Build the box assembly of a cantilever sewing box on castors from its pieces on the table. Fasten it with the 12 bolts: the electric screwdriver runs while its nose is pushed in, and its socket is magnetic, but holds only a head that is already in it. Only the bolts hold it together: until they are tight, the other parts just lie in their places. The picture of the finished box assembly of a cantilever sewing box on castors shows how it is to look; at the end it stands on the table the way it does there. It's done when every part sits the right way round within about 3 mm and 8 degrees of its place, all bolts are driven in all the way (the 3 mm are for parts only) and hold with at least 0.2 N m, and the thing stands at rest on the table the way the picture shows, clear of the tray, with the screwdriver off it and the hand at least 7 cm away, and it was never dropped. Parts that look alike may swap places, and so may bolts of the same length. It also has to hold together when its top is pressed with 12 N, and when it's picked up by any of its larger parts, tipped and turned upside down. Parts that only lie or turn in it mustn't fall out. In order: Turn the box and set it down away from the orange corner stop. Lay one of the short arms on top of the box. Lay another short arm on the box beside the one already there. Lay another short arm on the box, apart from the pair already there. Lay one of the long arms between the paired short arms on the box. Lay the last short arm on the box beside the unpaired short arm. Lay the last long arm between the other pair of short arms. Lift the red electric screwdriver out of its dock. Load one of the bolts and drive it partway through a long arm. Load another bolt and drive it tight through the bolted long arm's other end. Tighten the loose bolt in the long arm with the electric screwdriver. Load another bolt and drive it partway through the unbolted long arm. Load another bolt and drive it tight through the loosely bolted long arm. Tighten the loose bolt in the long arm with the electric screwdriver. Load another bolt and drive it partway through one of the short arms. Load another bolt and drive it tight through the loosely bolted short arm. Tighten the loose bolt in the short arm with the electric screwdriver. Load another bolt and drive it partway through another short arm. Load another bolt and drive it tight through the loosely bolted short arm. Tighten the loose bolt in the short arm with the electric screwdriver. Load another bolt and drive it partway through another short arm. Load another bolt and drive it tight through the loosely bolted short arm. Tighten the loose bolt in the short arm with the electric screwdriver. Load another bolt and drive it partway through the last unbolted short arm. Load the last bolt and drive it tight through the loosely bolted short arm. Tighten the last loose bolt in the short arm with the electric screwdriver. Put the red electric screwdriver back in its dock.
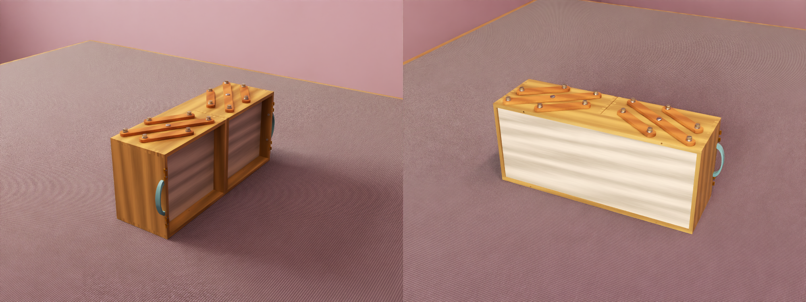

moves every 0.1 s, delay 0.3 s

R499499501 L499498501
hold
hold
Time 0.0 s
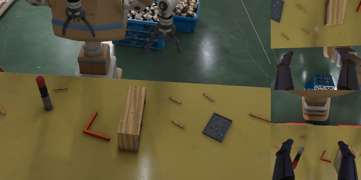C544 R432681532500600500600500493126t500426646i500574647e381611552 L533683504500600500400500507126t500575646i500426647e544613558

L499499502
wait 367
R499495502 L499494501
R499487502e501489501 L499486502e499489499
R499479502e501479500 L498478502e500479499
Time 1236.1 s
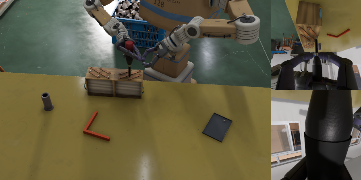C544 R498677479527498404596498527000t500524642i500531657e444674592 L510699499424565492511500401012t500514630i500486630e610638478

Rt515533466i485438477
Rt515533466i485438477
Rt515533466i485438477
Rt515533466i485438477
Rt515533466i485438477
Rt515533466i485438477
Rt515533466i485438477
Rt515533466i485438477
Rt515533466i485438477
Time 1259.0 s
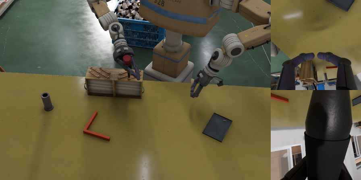C544 R496689464528540413596483524000t500524642i500530657e452659576 L571725473461592499480491402006t500512630i500489630e647638486

R498471490484500501500t515533466i485438476 L541517483499506490500
R499470490483500502500t515533466i485438477 L543518482499507490500
R500471491483500502500t515533466i485438477 L543519482499507490500
R499475492485500501500t515533466i485438477 L537519485499506491500
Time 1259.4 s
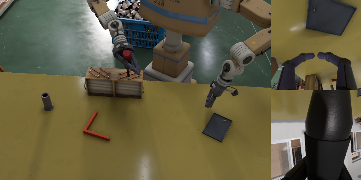C544 R496679461528528408596488526000t500524642i500530657e451659577 L589734465475597502469494405006t500512630i500489630e650640487

R497480494488501501500t515533466i485438477 L528518489500505492500e492511496
R497487498493501501500t515533466i485438477e503501495 L516514494
R499493500t515533466i485438477 L508510498
Rt515533466i485438477 L502502501499500499500
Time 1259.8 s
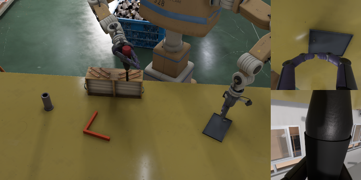C544 R496668456528506404596496528000t500524642i500530657e454662576 L607742458488599504459499409006t500512630i500489630e649642487

R501500502500500500500t515533466i485438477
Rt515533466i485438477
Rt515533466i485438477
Rt515533466i485438477
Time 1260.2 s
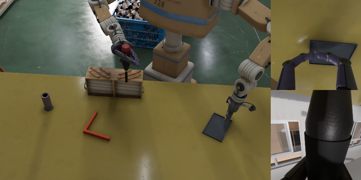C544 R495665454528499404596498528000t500524642i500530657e454663575 L612747456492600504457501410006t500512630i500489630e647644486

Rt515533466i485438477
Rt515533466i485438477
Rt515533466i485438477
Rt515533466i485438477
Rt515533466i485438477
Rt515533466i485438477
Rt515533466i485438477
Rt515533466i485438477
Rt515533466i485438477
Rt515533466i485438477
Rt515533466i485438477
Rt515533466i485438477
Rt515533466i485438477
Rt515533466i485438477
Rt515533466i485438477
Rt515533466i485438477
Rt515533466i485438477
Rt515533466i485438477
Rt515533466i485438477
Rt515533466i485438477
Rt515533466i485438477
Rt515533466i485438477
Rt515533466i485438477
Rt515533466i485438477
Rt515533466i485438477
Rt515533466i485438477
Rt515533466i485438477
Rt515533466i485438477
Rt515533466i485438477
Rt515533466i485438477
Rt515533466i485438477
Rt515533466i485438477
Rt515533466i485438477
Rt515533466i485438477
Rt515533466i485438477
Rt515533466i485438477
Rt515533466i485438477
Rt515533466i485438477
Rt515533466i485438477
Rt515533466i485438477
Rt515533466i485438477
Rt515533466i485438477
Rt515533466i485438477
Rt515533466i485438476
Rt515533466i485438476
Rt515533466i485438477
Rt515533466i485438477
Rt515533466i485438477
Rt515533466i485438477
Rt515533466i485438477
Rt515533466i485438477
Rt515533466i485438477
Rt515533466i485438477
Rt515533466i485438477
Rt515533466i485438477
Rt515533466i485438477
Rt515533466i485438477
Rt515533466i485438477
Rt515533466i485438477
Rt515533466i485438477
Rt515533466i485438477
Rt515533466i485438477
Rt515533466i485438477
Rt515533466i485438477
Rt515533466i485438477
Rt515533466i485438477
Rt515533466i485438477
Rt515533466i485438477
Rt515533466i485438477
Rt515533466i485438477
Rt515533466i485438477
Rt515533466i485438477
Rt515533466i485438477
Rt515533466i485438477
Rt515533466i485438477
Rt515533466i485438477
Rt515533466i485438477 L500500501
Rt515533466i485438477 L500502501
Rt515533466i485438477 L500504501500499500500
Rt515533466i485438477 L500506502
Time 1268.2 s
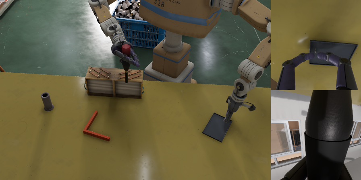C544 R495665454527499404596498527000t500524642i500530657e454663575 L612747456493600504457500410006t500512630i500489630e647644486

Rt515533466i485438477 L500507502500498500500
Rt515533466i485438477 L500507501
Rt515533466i485438477 L500505501
Rt515533466i485438477 L500504502
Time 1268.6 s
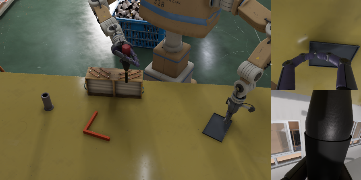C544 R495665454527499404596498527000t500524642i500530657e454663575 L612750456492600504458501409006t500512630i500489630e646645486

Rt515533466i485438477 L500503501
Rt515533466i485438477
Rt515533466i485438477 L499500500
Rt515533466i485438477
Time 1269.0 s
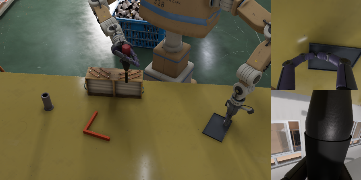C544 R495665454527499404596498527000t500524642i500530657e454663575 L612753456492600504459501409006t500512630i500489630e645647485

Rt515533466i485438477 L498499499i500499501
Rt515533466i485438477 L499499499
Rt515533466i485438477 L499499499
Rt515533466i485438477 Li500499501
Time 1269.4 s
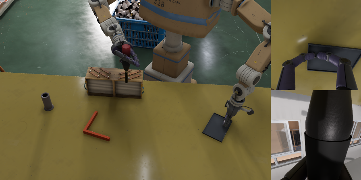C544 R495665454527499404596498527000t500524642i500530657e454663575 L612754456493600504459501409005t500512630i500490630e644647485

Rt515533466i485438477 L500498501t500495500i500504501
Rt515533466i485438477 L500498501
Rt515533466i485438477 Li500505500
Rt515533466i485438477 Lt500496500i500505499
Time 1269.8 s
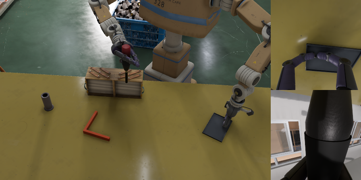C544 R495665454527499404596498527000t500524642i500530657e454663575 L611754455493600504459501409006t500512630i500489630e644648484

Rt515533466i485438477 Lt500499499i500504498
Rt515533466i485438477
Rt515533466i485438477
Rt515533466i485438477
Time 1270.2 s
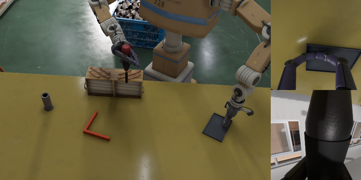C544 R495665454527499404596498527000t500524642i500530657e454663575 L611754454493600504459501409000t500507630i500493631e644647484

Rt515533466i485438477
Rt515533466i485438477
Rt515533466i485438477 L500499502
Rt515533466i485438477
Rt515533466i485438477 Li500502499
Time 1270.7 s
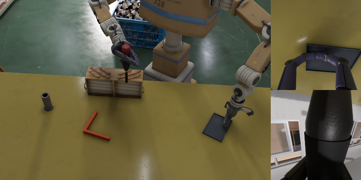C544 R495665454527499404596498527000t500524642i500530657e454663575 L611754455492600504459501409000t500508630i500494631e644647485

Rt515533466i485438477 L500499501
Rt515533466i485438477
Rt515533466i485438476
Rt515533466i485438476
Rt515533466i485438477 Le510532509
Rt515533466i485438477
Rt515533466i485438477
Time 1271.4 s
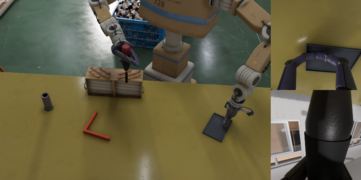C544 R495665454527499404596498527000t500524642i500530657e454663575 L611754455492600504459501409000t500508630i500494630e644648484

Rt515533466i485438477
Rt515533466i485438477 L499498502
Rt515533466i485438477 L499496502
Rt515533466i485438477 L499492502t500498499
